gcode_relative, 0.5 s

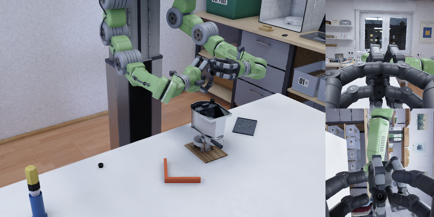R 445 -3 1108, -21 98 -1, 0 1 100, 32, tips 18 -24 131, 18 24 131, -18 24 130, -18 -24 131. L 464 -3 1129, 0 -98 21, -100 0 0, 0, tips 18 7 130, 18 -4 130, -18 -15 130, -18 15 130. Base. Camera 1395 -890 1597, -73 52 -45, 57 82 1

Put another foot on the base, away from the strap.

T1 G91 G1 X-0.3 Y4.9 Z0.4 A0.0 B0.0 C0.0 S26.9
T1 M100 (thumb) 0.0 5.1 0.1
T1 M100 (index) 0.0 -4.1 0.1
T1 M100 (middle) 0.0 -3.1 0.1
T1 M100 (ring) 0.0 4.1 0.1
T2 G91 G1 X0.0 Y0.0 Z0.0 A0.0 B0.0 C0.0 S0.5
